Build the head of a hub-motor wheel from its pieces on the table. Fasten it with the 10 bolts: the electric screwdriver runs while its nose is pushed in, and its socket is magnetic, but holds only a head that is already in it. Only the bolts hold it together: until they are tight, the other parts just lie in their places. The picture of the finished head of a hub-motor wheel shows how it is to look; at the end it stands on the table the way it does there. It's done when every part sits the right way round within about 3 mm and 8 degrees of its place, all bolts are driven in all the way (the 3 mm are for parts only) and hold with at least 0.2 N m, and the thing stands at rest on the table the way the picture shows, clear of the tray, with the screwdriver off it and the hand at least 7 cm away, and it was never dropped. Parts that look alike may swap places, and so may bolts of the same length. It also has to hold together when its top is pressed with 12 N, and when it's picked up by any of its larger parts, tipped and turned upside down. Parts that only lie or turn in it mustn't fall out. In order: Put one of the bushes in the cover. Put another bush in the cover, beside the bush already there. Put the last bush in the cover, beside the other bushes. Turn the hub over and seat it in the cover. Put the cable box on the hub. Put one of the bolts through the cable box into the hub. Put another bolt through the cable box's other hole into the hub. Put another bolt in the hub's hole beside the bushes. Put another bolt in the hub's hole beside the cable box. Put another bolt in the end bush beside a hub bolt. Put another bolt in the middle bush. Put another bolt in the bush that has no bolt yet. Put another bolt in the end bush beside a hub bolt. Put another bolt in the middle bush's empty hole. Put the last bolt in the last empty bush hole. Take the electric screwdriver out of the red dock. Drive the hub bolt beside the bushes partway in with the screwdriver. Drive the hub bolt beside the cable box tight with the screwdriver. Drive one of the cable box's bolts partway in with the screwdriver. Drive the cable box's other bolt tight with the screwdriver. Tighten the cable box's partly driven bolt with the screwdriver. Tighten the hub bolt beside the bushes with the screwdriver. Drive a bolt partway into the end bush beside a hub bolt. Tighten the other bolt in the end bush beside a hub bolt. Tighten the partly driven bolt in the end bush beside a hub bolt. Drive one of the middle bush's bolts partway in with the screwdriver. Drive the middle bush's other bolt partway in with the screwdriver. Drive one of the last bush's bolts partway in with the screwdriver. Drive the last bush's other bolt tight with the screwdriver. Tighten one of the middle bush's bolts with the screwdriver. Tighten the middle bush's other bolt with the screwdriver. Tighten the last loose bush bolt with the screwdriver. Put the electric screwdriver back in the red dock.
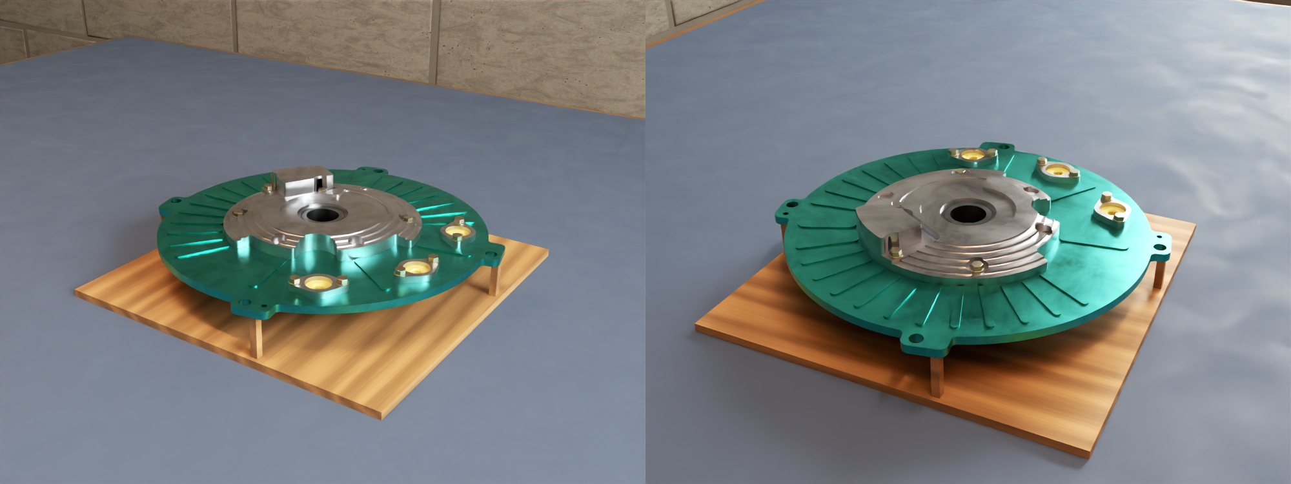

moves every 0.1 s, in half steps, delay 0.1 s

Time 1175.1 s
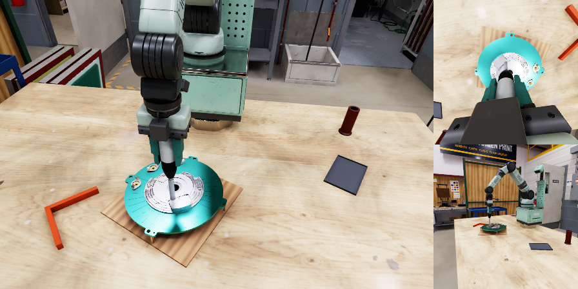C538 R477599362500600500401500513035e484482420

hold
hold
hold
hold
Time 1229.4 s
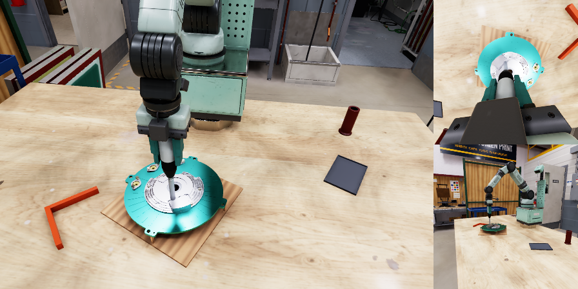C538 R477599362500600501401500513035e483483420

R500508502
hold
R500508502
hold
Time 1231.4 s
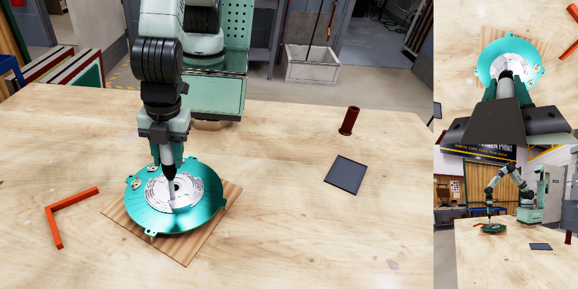C538 R477600362500600501401500513035e483483419

R500510502
hold
hold
R500510502
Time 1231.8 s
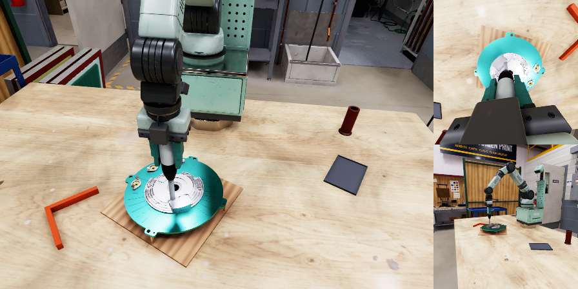C538 R477600362500600501401500513035e483483419

hold
hold
R500512504
hold
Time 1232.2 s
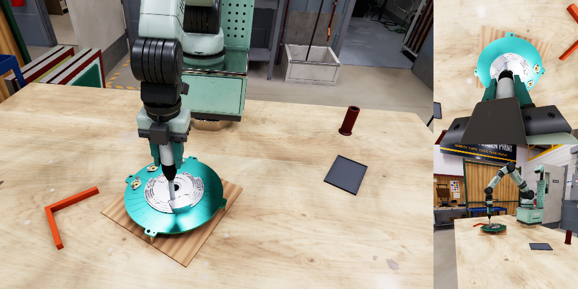C538 R477600362500600501401500513035e483484419

hold
R500510502
hold
hold
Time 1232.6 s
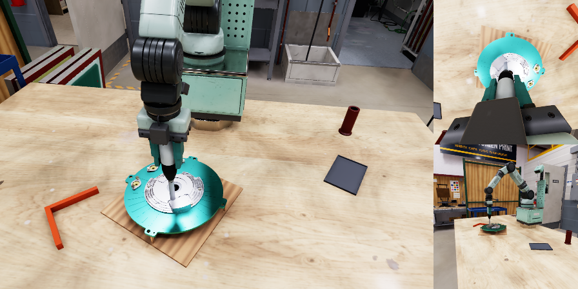C538 R477600362500600501401500513035e483483419

hold
hold
hold
hold
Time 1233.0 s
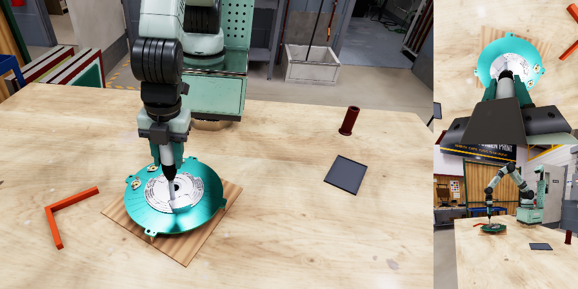C538 R477600362500600501401500513035e483484419

hold
hold
hold
hold
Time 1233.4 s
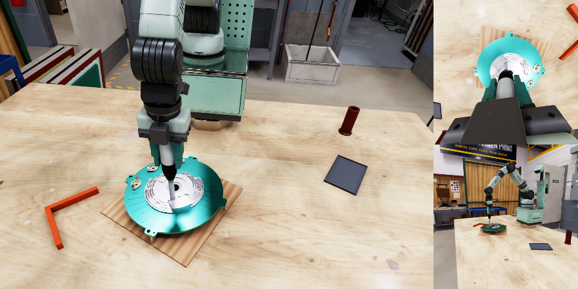C538 R477600362500600501401500513035e483484419

R500502504
R500492504
R500476504
R494462508
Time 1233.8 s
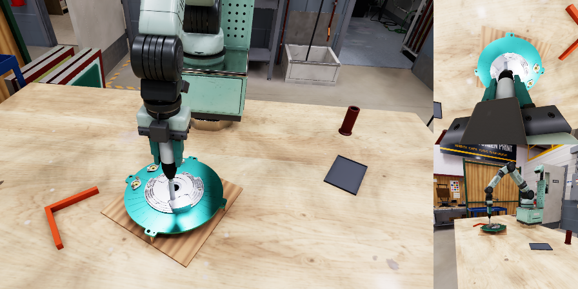C538 R477599362500600500401500513035e484483419

R471462520
R448480529
R440490536
R446494535
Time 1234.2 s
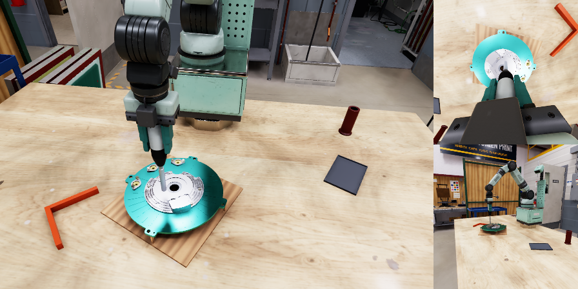C538 R469593367500600501401500513035e481479424

R454500531
R463506526
R475514520
R488518507
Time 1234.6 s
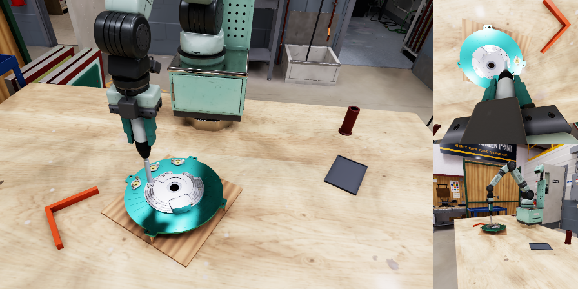C538 R460594374500600501401500513035e476477428

R496518502
R500510500
R500504500
hold
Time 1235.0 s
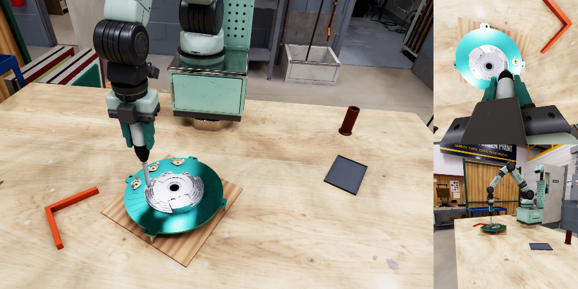C538 R459598374500600501401500513035e475478426

hold
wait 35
R500502500
R502506500
R502508502
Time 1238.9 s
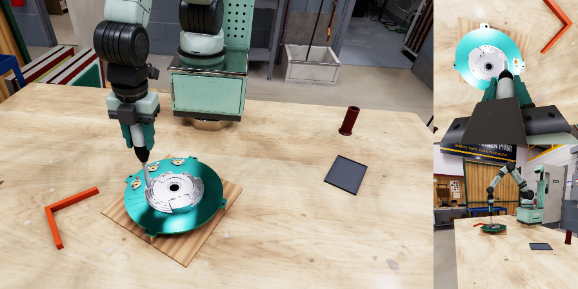C538 R459598374500600501401500513035e475479426

R500510500
R500512500
hold
hold
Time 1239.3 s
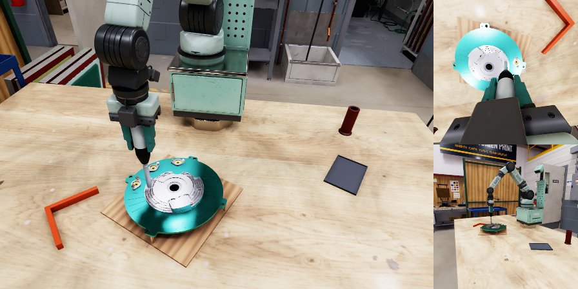C538 R460599374501600501401501513035e474479425

R498508504
R498510504
hold
hold
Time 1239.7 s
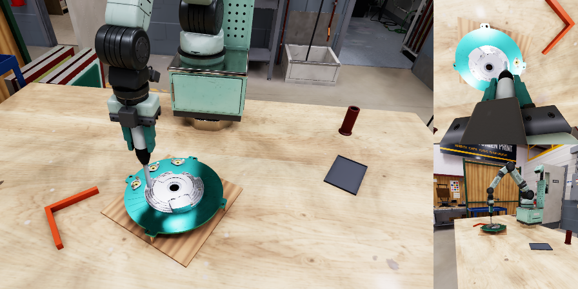C538 R459600374501600500401501513035e474479425

R500510504
hold
R500508502
R500508502
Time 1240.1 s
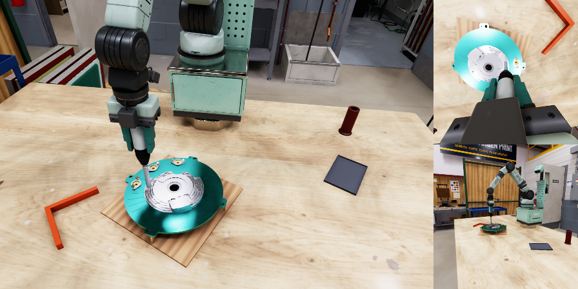C538 R459600374500600501401500513035e474480425

hold
R500510502
hold
hold
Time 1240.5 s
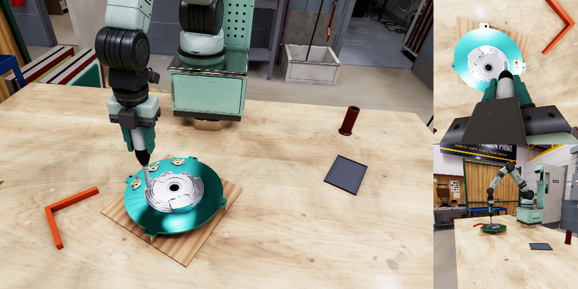C538 R459601374500600501401500513035e474480425

R500510502
hold
hold
hold
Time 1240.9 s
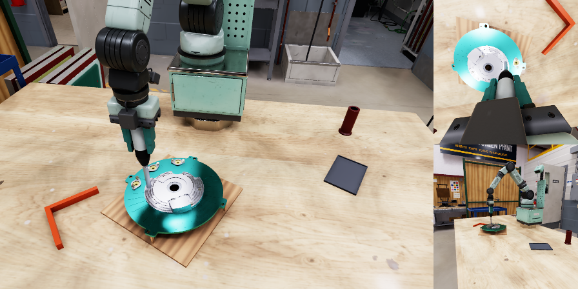C538 R459601374500600501401500513035e474480425

R500510502
hold
R500510502
hold
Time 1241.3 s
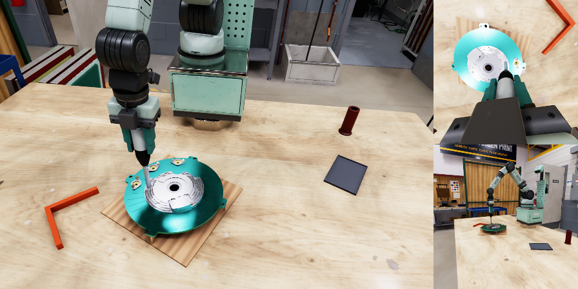C538 R459601374500600500401500513035e474480425

R500510502
R500510502
hold
R500510502
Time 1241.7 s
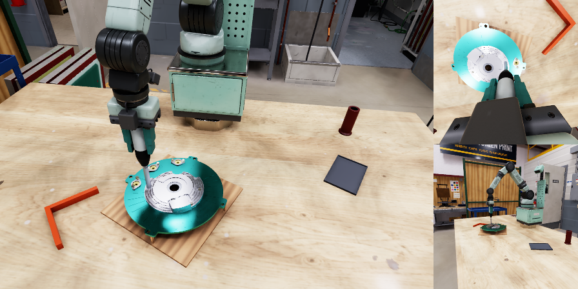C538 R459601374500600501401500513035e474480424

hold
hold
hold
hold
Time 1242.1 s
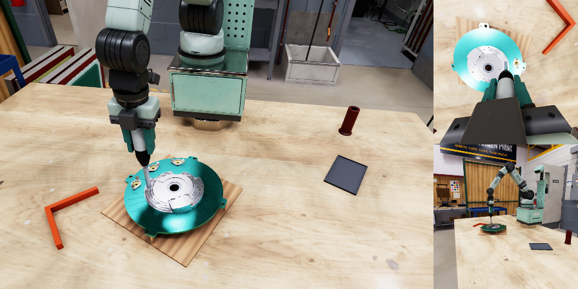C538 R459601374500600501401500513035e474480424

hold
hold
hold
hold
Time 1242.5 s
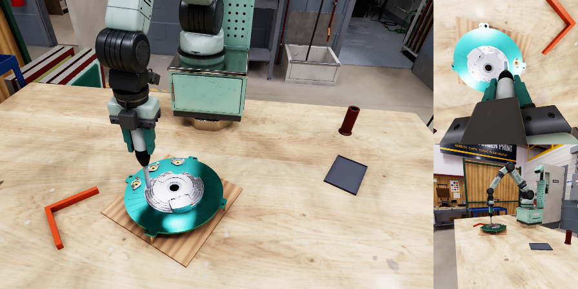C538 R459601374500600501401500513035e474480424

hold
hold
hold
hold
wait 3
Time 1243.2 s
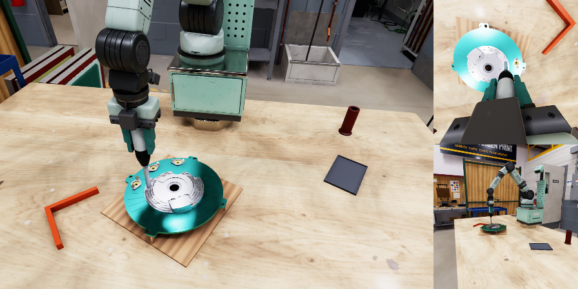C538 R459601374500600501401500513035e474480424

hold
hold
hold
hold
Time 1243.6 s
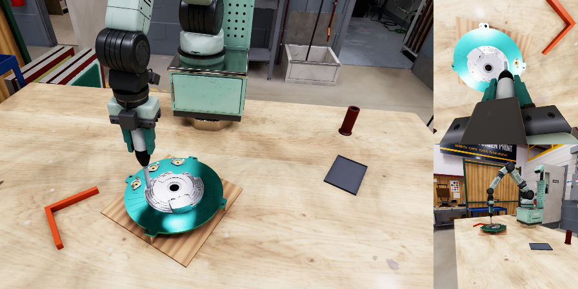C538 R459601374500600501401500513035e474480424

hold
hold
hold
hold
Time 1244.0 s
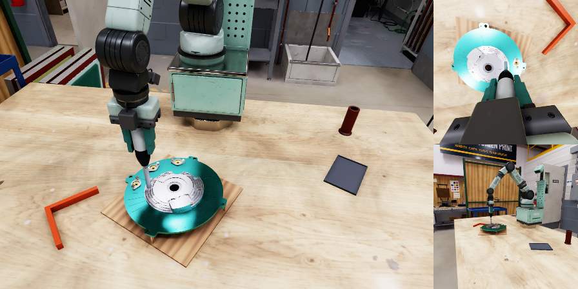C538 R459601374500600501401500513035e474480424

hold
hold
hold
hold
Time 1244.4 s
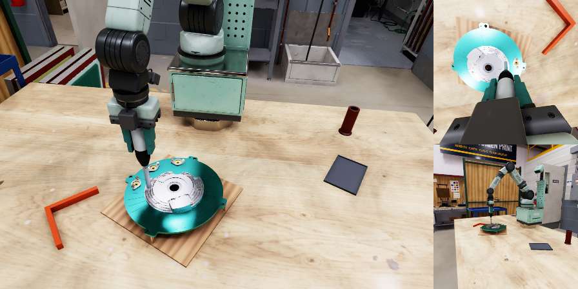C538 R459601374500600501401500513035e474480424

hold
hold
hold
hold
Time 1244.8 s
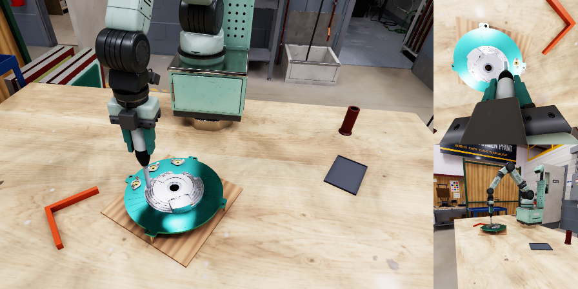C538 R459601374500600501401500513035e474480424

hold
hold
hold
hold
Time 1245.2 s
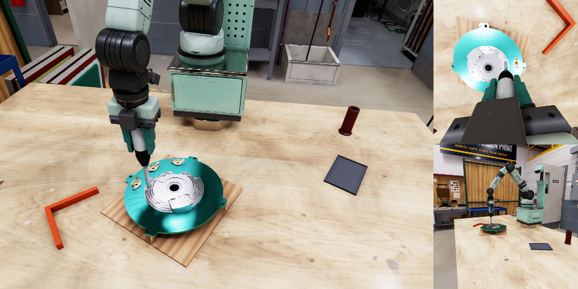C538 R459601374500600501401500513035e474480424

hold
hold
hold
hold
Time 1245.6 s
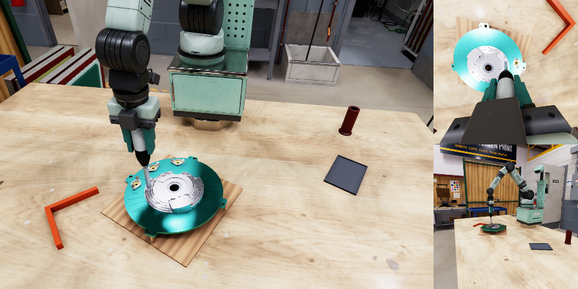C538 R459601374500600501401500513035e474480424

hold
hold
hold
hold
hold
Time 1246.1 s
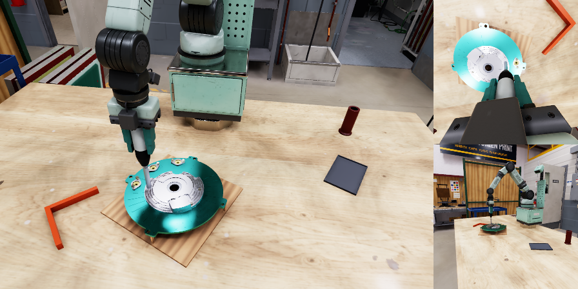C538 R459601374500600501401500513035e474480424

hold
hold
hold
hold
hold
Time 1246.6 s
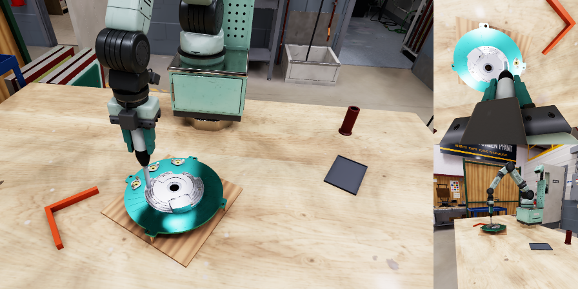C538 R459601374500600501401500513035e474480424

hold
hold
hold
hold
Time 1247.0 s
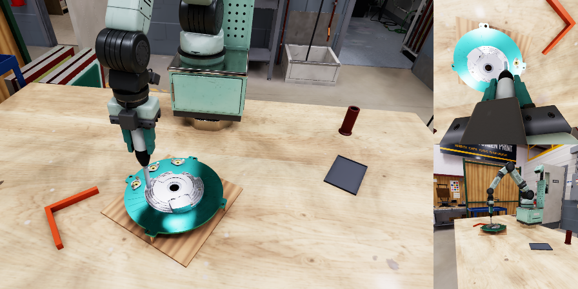C538 R459601374500600501401500513035e474480424

hold
hold
hold
hold
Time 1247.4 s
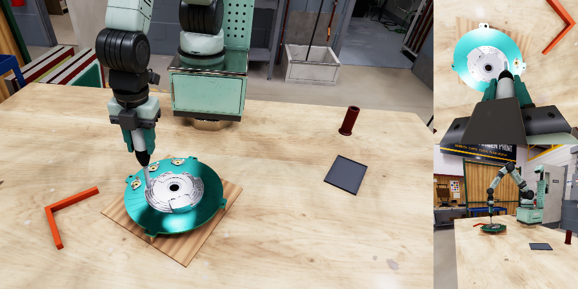C538 R459601374500600501401500513035e474480424

hold
hold
hold
hold
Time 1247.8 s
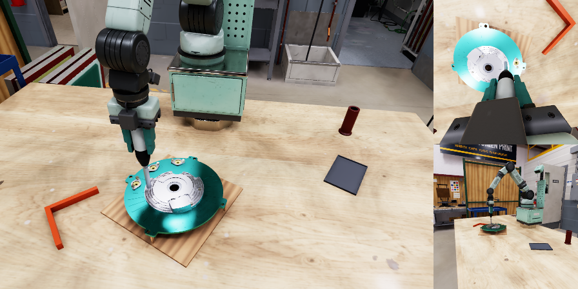C538 R459601374500600501401500513035e474480424

hold
hold
hold
hold
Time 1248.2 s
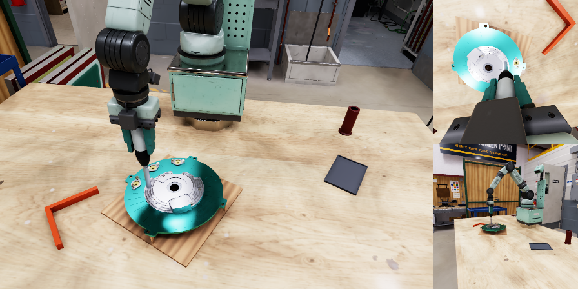C538 R459601374500600501401500513035e474480424

hold
hold
hold
hold
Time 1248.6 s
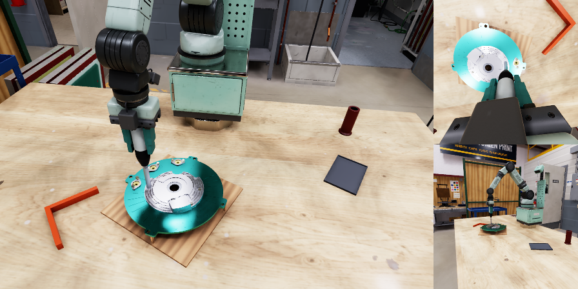C538 R459601374500600501401500513035e474480424

hold
hold
hold
hold
hold
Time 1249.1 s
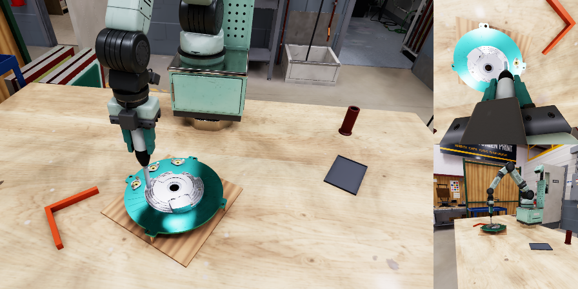C538 R459601374500600501401500513035e474480424

hold
hold
hold
hold
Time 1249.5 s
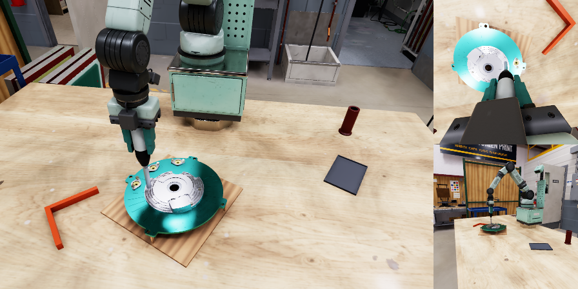C538 R459601374500600501401500513035e474480424

hold
hold
hold
hold
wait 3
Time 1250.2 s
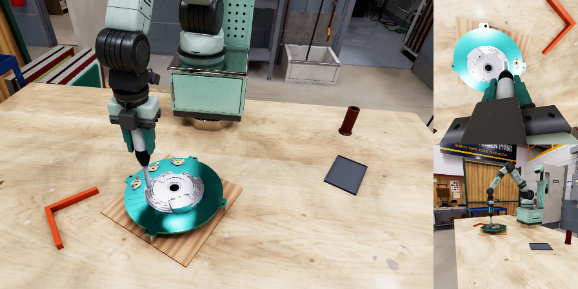C538 R459601374500600501401500513035e474480424

hold
hold
hold
hold
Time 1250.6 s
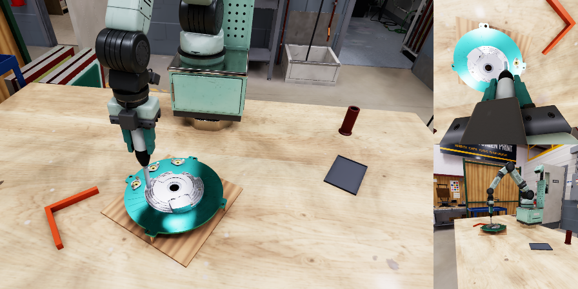C538 R459601374500600501401500513035e474480424

hold
hold
hold
hold
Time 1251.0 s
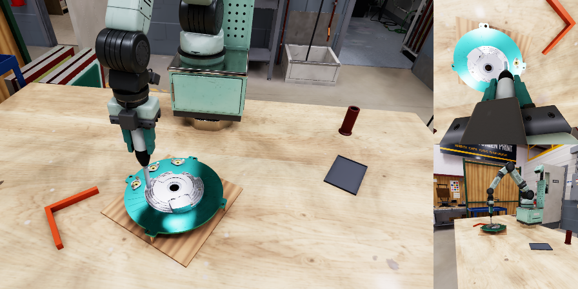C538 R459601374500600501401500513035e474480424

hold
hold
hold
hold
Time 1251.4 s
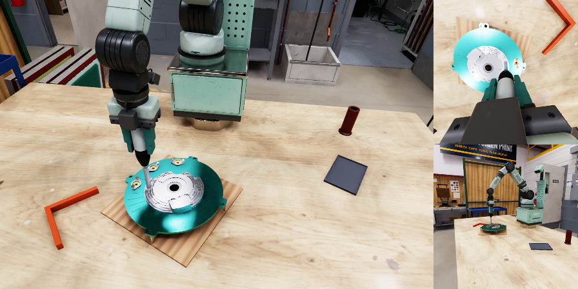C538 R459601374500600501401500513035e474480424

hold
hold
hold
hold
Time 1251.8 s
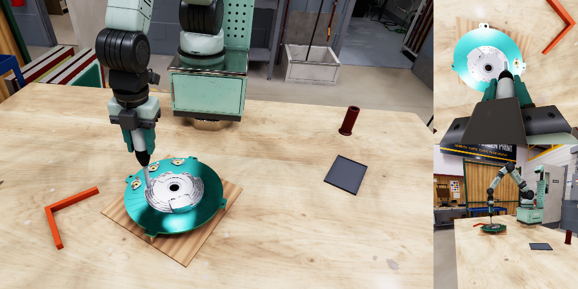C538 R459601374500600501401500513035e474480424

hold
hold
hold
hold
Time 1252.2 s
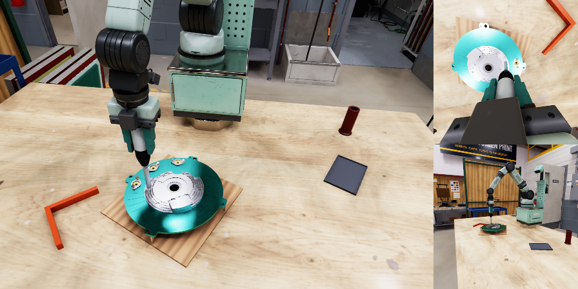C538 R459601374500600501401500513035e474480424

hold
hold
hold
hold
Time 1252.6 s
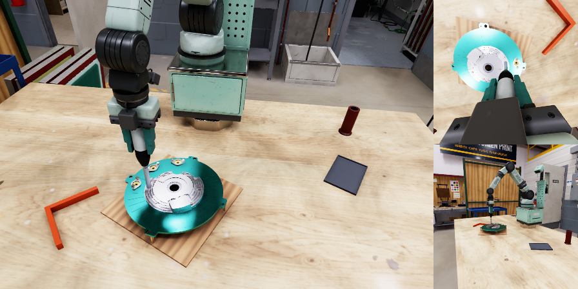C538 R459601374500600501401500513035e474480424

hold
hold
hold
hold
